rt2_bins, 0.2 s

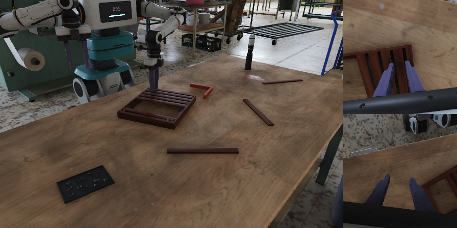R 351 -360 218, 0 0 -100, 35 94 1, 51. L 449 -25 50, -3 -1 -100, -37 93 0, 28. Base. Camera 1366 -863 559, -61 64 -47, 73 69 0

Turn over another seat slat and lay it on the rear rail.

0 128 128 128 128 128 128 152 121 125 143 128 128 128 152 128 128 128
